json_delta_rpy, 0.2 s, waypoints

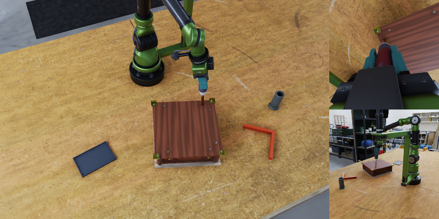R 327 110 235, 12 22 -97, 85 -53 -2, 34. Camera 943 -341 1097, -53 24 -81, 41 91 1

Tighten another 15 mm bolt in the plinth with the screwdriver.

{"arm": {"position": {"x": -6.6, "y": -17.2, "z": -2.4}, "rotation": {"roll": 6.4, "pitch": -2.9, "yaw": -0.2}, "grip": 0.26}}
